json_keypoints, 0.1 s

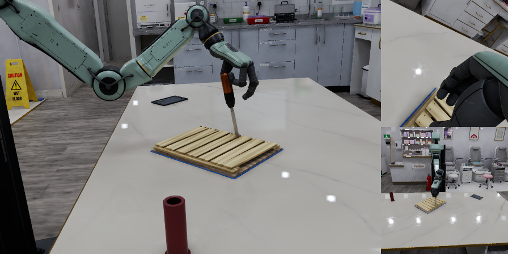R 743 169 162, -1 -1 -100, 96 -27 0, 38, tips 19 28 149, 30 84 150, 8 85 150, -14 48 80. Base. Camera 870 -999 445, -23 92 -32, 97 22 -5
{"arm": {"points": [743.8, 171.0, 282.2, 715.0, 177.3, 162.4, 770.5, 161.6, 162.1], "thumb": [19.4, 27.9, 148.9], "index": [30.4, 84.5, 150.1], "middle": [8.0, 84.9, 149.9], "ring": [-14.2, 48.1, 79.6]}, "base": [0.0, 0.0, 0.000]}

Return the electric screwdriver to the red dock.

{"arm": {"points": [738.6, 166.1, 289.2, 713.4, 173.0, 169.3, 762.8, 159.0, 169.1], "thumb": [16.3, 34.2, 147.7], "index": [30.7, 85.1, 149.4], "middle": [8.3, 85.4, 150.1], "ring": [-14.2, 47.3, 78.9]}}
